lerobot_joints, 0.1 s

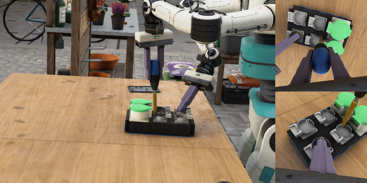R joints 82 6 -128 116 9 -54 -82, 349 118 827, 43 57 -70, 80 -60 0, 0. L joints 81 40 -79 99 90 -93 -4, 457 153 960, -6 -11 -99, 88 47 -11, 36. Torso joints 397. Base. Camera 337 1789 1363, 10 -96 -27, -99 -12 6
{"right_j1.pos": 82.0, "right_j2.pos": 5.9, "right_j3.pos": -128.2, "right_j4.pos": 116.2, "right_j5.pos": 8.7, "right_j6.pos": -54.0, "right_j7.pos": -81.5, "right_grip.pos": 0, "left_j1.pos": 80.7, "left_j2.pos": 39.9, "left_j3.pos": -78.8, "left_j4.pos": 98.5, "left_j5.pos": 90.1, "left_j6.pos": -92.6, "left_j7.pos": -3.9, "left_grip.pos": 28, "t1.pos": 397.3, "forward.pos": 0.0, "left.pos": 0.0, "turn_left.pos": 0.0}

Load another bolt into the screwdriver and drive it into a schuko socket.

{"right_j1.pos": 81.0, "right_j2.pos": 5.1, "right_j3.pos": -129.3, "right_j4.pos": 114.3, "right_j5.pos": 10.0, "right_j6.pos": -52.8, "right_j7.pos": -81.9, "right_grip.pos": 0, "left_j1.pos": 80.4, "left_j2.pos": 40.3, "left_j3.pos": -78.2, "left_j4.pos": 97.2, "left_j5.pos": 91.4, "left_j6.pos": -92.7, "left_j7.pos": -5.3, "left_grip.pos": 21, "t1.pos": 396.3, "forward.pos": 0.0, "left.pos": -0.1, "turn_left.pos": 0.0}
